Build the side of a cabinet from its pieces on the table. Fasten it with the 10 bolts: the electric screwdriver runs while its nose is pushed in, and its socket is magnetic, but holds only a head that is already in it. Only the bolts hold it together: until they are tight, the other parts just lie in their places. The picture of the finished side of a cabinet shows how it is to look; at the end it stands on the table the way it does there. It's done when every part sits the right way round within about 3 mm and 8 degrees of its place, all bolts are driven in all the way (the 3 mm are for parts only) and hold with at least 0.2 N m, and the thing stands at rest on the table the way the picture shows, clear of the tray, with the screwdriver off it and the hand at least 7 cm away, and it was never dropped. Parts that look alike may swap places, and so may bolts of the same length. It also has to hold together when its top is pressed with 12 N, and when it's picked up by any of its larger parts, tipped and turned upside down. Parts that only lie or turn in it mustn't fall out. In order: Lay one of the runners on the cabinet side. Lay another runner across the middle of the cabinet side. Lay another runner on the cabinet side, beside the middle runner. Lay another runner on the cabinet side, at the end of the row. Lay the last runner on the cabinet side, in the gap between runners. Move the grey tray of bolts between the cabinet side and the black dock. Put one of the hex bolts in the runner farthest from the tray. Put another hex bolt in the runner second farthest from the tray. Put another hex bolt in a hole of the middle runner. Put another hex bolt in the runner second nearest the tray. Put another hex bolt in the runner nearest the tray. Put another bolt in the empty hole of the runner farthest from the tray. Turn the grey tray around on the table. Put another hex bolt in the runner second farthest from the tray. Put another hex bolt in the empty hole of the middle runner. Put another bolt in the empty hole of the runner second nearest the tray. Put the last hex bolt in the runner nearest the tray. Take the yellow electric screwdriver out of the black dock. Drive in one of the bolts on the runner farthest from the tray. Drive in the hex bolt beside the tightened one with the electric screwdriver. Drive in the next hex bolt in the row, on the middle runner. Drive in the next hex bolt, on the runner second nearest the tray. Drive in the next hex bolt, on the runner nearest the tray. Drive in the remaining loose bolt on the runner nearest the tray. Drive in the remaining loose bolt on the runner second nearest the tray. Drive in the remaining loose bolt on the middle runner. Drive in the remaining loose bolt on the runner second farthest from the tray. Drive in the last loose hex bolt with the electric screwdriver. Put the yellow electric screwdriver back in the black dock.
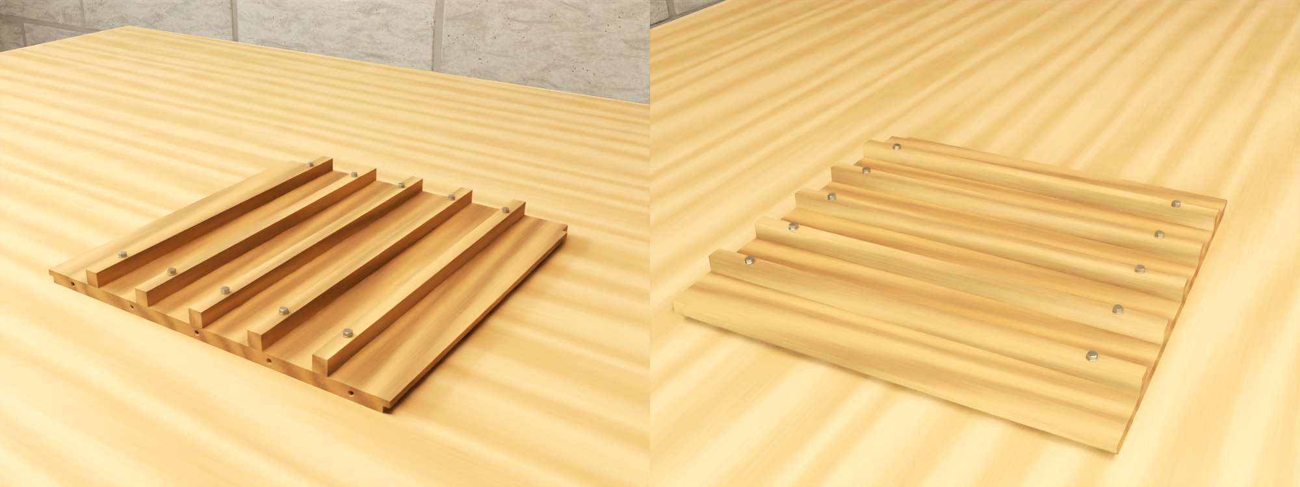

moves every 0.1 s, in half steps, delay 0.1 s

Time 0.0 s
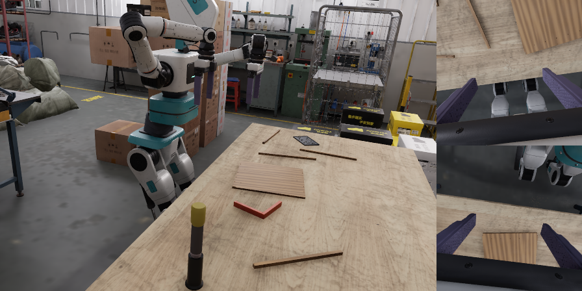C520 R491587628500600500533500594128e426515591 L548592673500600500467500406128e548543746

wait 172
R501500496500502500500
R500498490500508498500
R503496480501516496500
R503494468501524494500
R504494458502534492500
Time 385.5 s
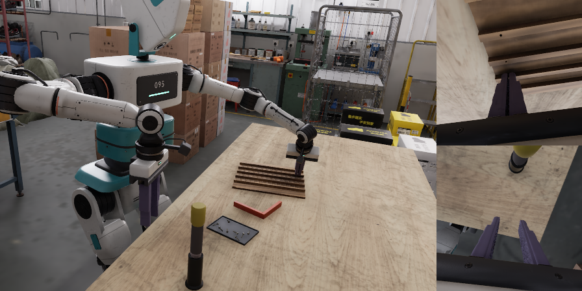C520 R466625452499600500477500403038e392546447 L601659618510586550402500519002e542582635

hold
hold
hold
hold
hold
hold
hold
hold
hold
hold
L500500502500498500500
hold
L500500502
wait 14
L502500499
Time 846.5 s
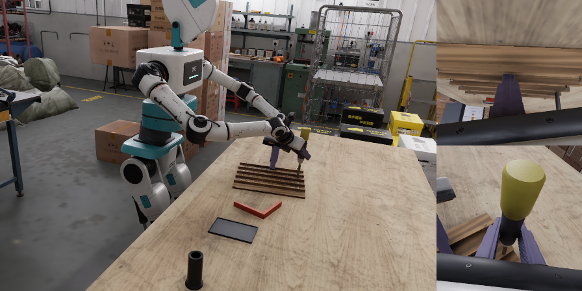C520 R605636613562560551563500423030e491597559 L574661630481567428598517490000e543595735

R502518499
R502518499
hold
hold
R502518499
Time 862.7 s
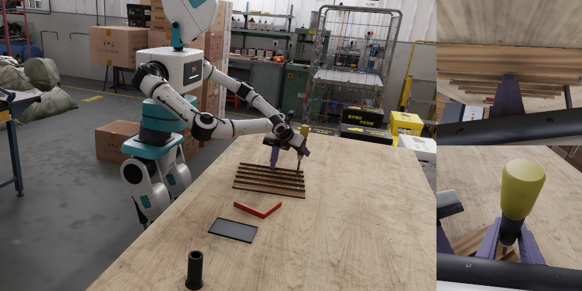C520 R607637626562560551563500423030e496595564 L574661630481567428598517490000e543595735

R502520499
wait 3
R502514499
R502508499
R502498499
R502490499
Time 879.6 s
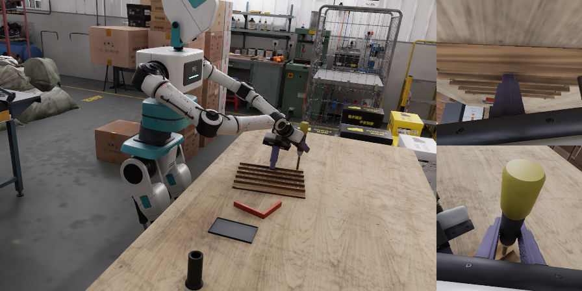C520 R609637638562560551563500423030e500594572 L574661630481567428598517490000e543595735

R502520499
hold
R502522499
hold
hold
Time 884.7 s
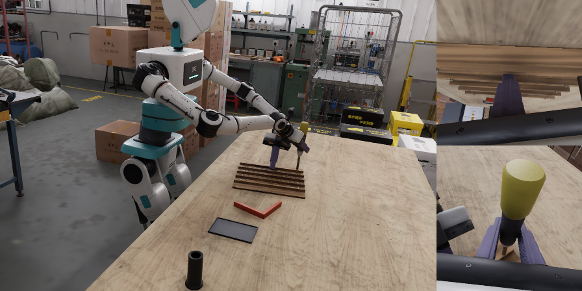C520 R609637638562560551563500423030e500594571 L574661630481567428598517490000e543595735

R502488499
R502470499 L496530507
R500444498 L496528507
R493432484500504502500 L496518507
R485444468500508500500 L497504505
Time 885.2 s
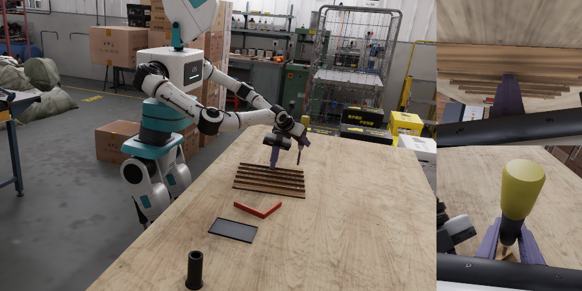C520 R609628637562561550563500422030e501591569 L574661630481567428598518490000e543595735

R474458445500516500500 L496482507
R464470424500524500500 L496456507
R456484414502528500500 L502434509
R453494411502528500500 L505424513
R451498409500530500500e440502441 L504418517e508456527
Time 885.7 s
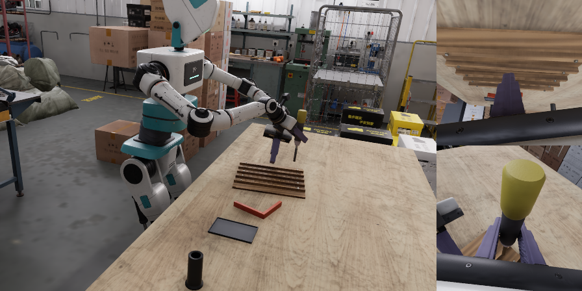C520 R600619618571561537546500411030e492588554 L574651632481569430598518491000e545590738

R452494407500530500500 L504416519
R450496404500530500500 L502428517
R453496403500530500500 L502446511
R453496403500530500500 L501472504
R453494403500530502500 L500492502
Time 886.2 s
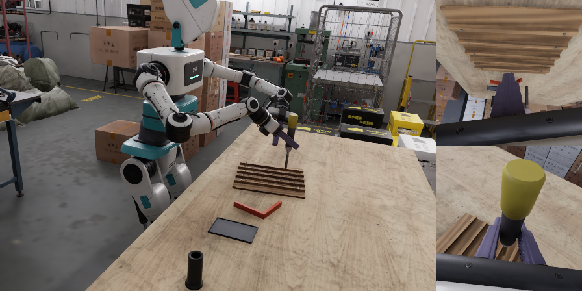C520 R587618592579560515519500402030e475589540 L575632636481569430598518491000e546580745

R450496404498532501500
R450496404498532500500e443486470
R449496402500530500500
R447494400500530502500
R449494402500530502500
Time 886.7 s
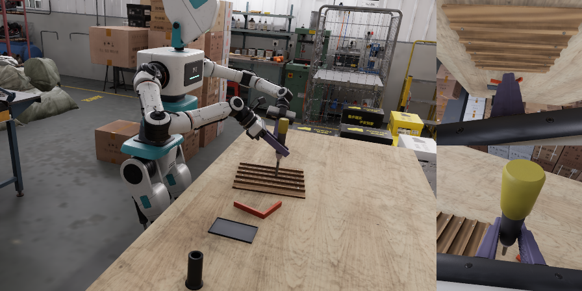C520 R575617568580560494493500400030e458587531 L574631636480569430598518491000e546580745

R451492402500530500500
R448494404500532500500
R446496403498532500500 L500500500
R448494406498530500500e451472489
R448496404500530502500
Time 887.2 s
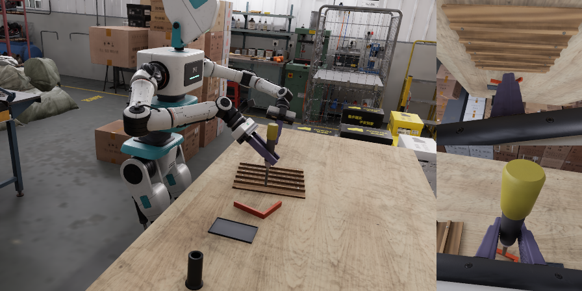C520 R559615539574560469461500408030e443582527 L574632636480569430598518490000e546580745

R448492404500530500500
R447494408500530500500
R445492407500532500500
R442494406500532502500
R440494404498530501500
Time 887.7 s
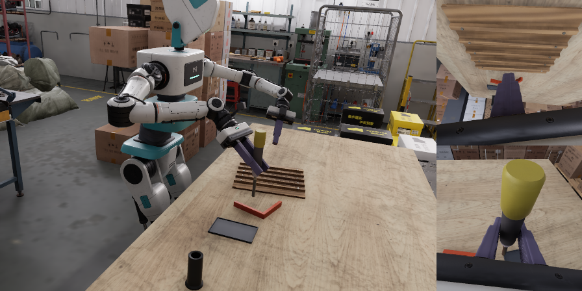C520 R545614512562560449436500423030e431575525 L575632636480569430598518490000e546580745

R442494405498530500500
R443494409500530500500
R445494409500530500500
R445494409500532500500
R443494409500532500500
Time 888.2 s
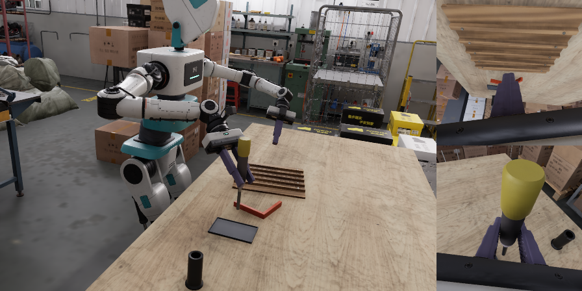C520 R529612486545560434417500444030e424569525 L574632636480569430598518491000e546580745

R443492409498530500500
R445492409498530500500
R443492411498530500500
R440492412500530500500
R440490412500530500500
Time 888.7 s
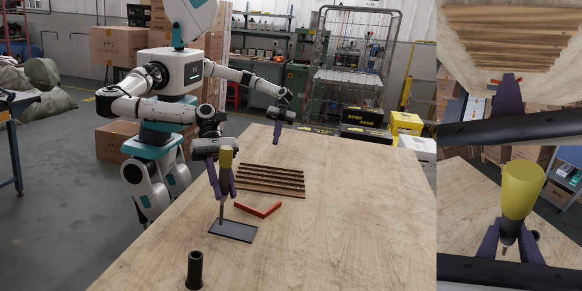C520 R515611463526560424405500467030e423568525 L574632636480569430598518491000e546580745

R444490413498530500500e521506497
R449496418498528501500
R455504428498524501500
R470518452498518500500
R484532474498510500500
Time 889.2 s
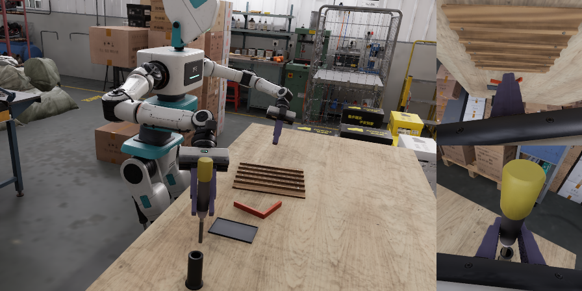C520 R499612439503560420400500496030e428571525 L575632636481569430598518491000e546579745

R494544490500504500500
R500552498
R504554501
R503556503
R501554502
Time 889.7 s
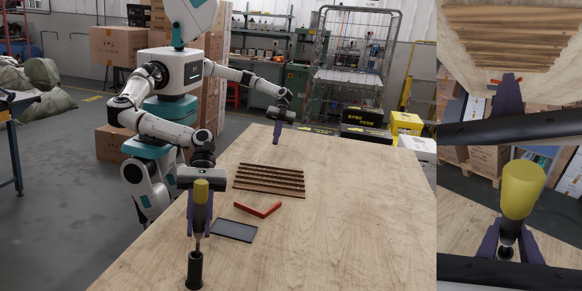C520 R498625436501560420400500499030e431575525 L574632636480569430598518491000e546579745

R500552500
R500542502
R500528502
R498514501
hold
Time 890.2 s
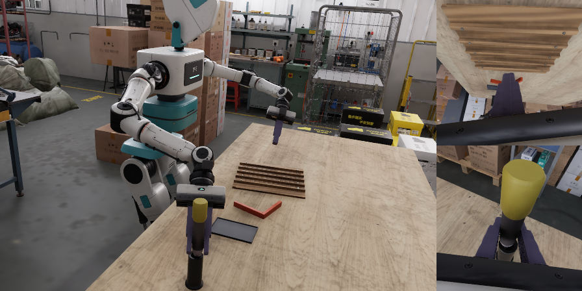C520 R498637436501560420400500499030e433580526 L574632636480569430598518491000e546579745

R500496502
hold
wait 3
R500500500
R500504502
R499508504
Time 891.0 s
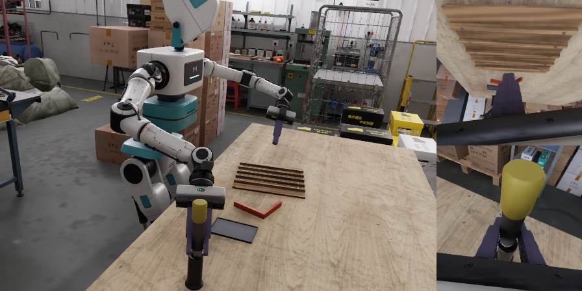C520 R498637436501560420400500499030e433580526 L574632636480569430598518491000e546579745

R497512503
R500498500500500500500
R500498502501500502500
hold
hold
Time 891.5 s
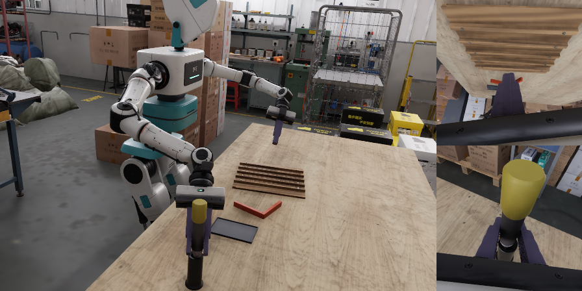C520 R498637436501559420400500499030e433580526 L574632636480569430598518491000e546579745

hold
hold
hold
R500498500
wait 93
R500498502
R495498503
R495500503
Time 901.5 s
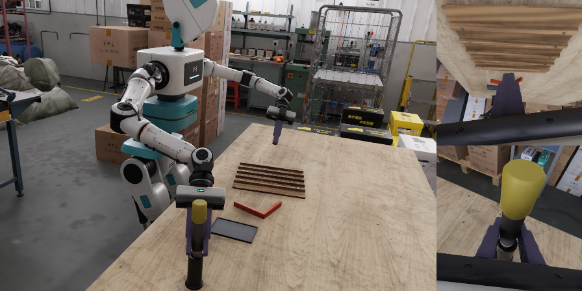C520 R498638437501559420400500499030e433580526 L574632636480569430598518491000e546579745

R498504501
R500506500
R500508500
R498506501
R498506501
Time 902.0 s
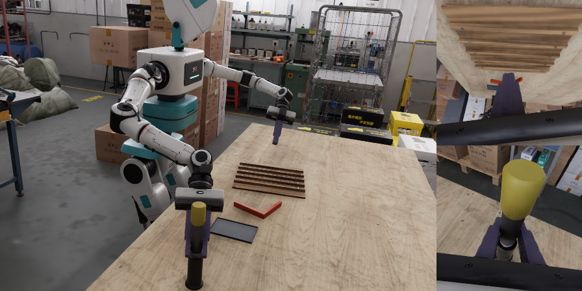C520 R497640437501559420400500499030e433580526 L574632636480569430598518491000e546579745

R500504500
R500508502
R498510501
hold
R500500500
hold
